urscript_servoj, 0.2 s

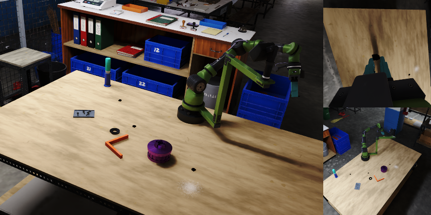R joints -6 -47 90 73 10 90 -56, -330 383 314, 4 46 -89, 67 65 37, 19. Camera 853 1462 948, -36 -80 -47, -93 36 10
servoj([-0.1030, -0.8215, 1.5656, 1.2784, 0.1813, 1.5775, -0.9795])
rq_move(205)

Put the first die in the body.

servoj([-0.2144, -0.7795, 1.4201, 1.3196, 0.1551, 1.5844, -0.9473])
rq_move(212)
